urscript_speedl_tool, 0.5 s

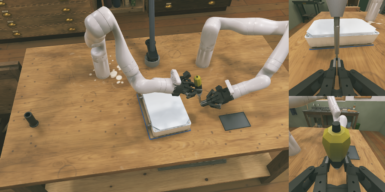R 258 925 770, 91 35 21, 23 -2 -97, 32. L 333 1072 782, -89 44 -13, -14 0 99, 2. Camera 1131, 0 79 61, 100 0 0

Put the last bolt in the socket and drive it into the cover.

speedl(in_tool([-0.007, -0.001, 0.007, 0.00, 0.00, 0.00]), a=5) # right
rq_move(255) # right
speedl(in_tool([0.000, 0.000, 0.000, 0.00, 0.00, 0.00]), a=5) # left
rq_move(254) # left
